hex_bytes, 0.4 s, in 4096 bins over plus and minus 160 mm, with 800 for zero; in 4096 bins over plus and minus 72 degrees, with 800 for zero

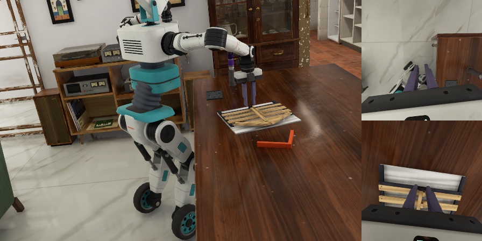R 271 614 1661, 0 100 0, 98 0 19, 29. L -116 398 2279, 0 100 0, 99 0 11, 20. Base. Camera 663, -5 37 93, 99 13 0

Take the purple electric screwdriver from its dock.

95885458480080080076A800800800800800800D89800800800
